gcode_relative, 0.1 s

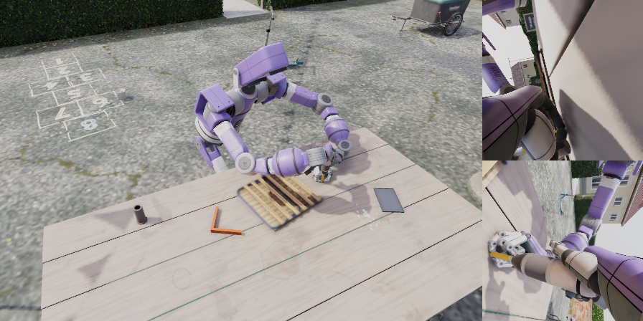R 611 75 173, 50 63 -60, -76 65 4, 0, tips 72 92 78, 21 34 81, 4 36 71, -12 43 47. L 562 68 5, 54 -71 -45, 80 60 0, 0, tips 18 -41 106, 19 -54 107, 7 -45 63, -10 -43 56. Base. Camera 1062 -961 1063, -55 53 -64, 70 72 -1

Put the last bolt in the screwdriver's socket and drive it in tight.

T1 G91 G1 X0.0 Y-0.9 Z2.7
